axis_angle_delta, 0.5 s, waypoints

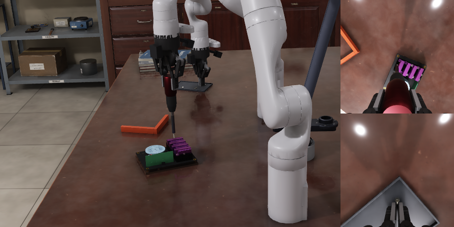R 320 -662 788, 0 0 -100, -51 86 0, 2. L 375 -38 996, 0 0 -100, -71 71 0, 37. Camera 175 1571 1524, 12 -92 -36, -99 -10 -7

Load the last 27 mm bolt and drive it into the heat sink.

right position: 0.0 0.0 -0.1; rotation: 0.81 -0.54 -0.24 0.3; gripper: 0.9
left position: 0.0 0.0 0.1; gripper: 0.0
